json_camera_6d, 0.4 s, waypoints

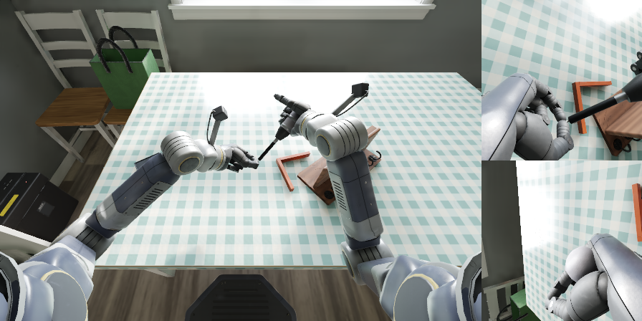R 113 -164 554, -64 -63 45, 47 15 87, 0, tips 15 21 124, 21 27 114, 7 41 75, -10 38 74, -22 37 73. L 49 9 564, 87 37 32, 19 36 -92, 0, tips 19 -38 106, 20 -51 108, 6 -45 66, -10 -41 59, -22 -41 53. Base. Head 0 53. Camera 598, 0 -60 -80
{"right": {"position": [0.113, -0.164, 0.554], "rotation": [0.610, -0.766, -0.202, 0.473, 0.147, 0.869], "gripper": 0.000, "thumb": [0.015, 0.021, 0.124], "index": [0.021, 0.027, 0.114], "middle": [0.007, 0.041, 0.075], "ring": [-0.010, 0.038, 0.074], "little": [-0.022, 0.037, 0.073]}, "left": {"position": [0.049, 0.009, 0.564], "rotation": [0.456, -0.857, -0.239, 0.189, 0.355, -0.915], "gripper": 0.000, "thumb": [0.019, -0.038, 0.106], "index": [0.020, -0.051, 0.108], "middle": [0.006, -0.045, 0.066], "ring": [-0.010, -0.041, 0.059], "little": [-0.022, -0.041, 0.053]}, "base": [0.000, 0.000, 0.000], "head": [0.000, 0.925]}

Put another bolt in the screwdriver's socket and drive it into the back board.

{"right": {"position": [0.114, -0.165, 0.554], "rotation": [0.609, -0.769, -0.197, 0.474, 0.154, 0.867], "gripper": 0.000, "thumb": [0.025, 0.048, 0.116], "index": [0.025, 0.012, 0.101], "middle": [0.007, 0.042, 0.072], "ring": [-0.010, 0.040, 0.066], "little": [-0.021, 0.039, 0.059]}, "left": {"position": [0.048, 0.009, 0.564], "rotation": [0.457, -0.857, -0.238, 0.189, 0.355, -0.915], "gripper": 0.000, "thumb": [0.018, -0.040, 0.105], "index": [0.019, -0.049, 0.106], "middle": [0.006, -0.045, 0.066], "ring": [-0.010, -0.041, 0.060], "little": [-0.021, -0.041, 0.054]}, "base": [0.000, 0.001, 0.000], "head": [-0.001, 0.925]}
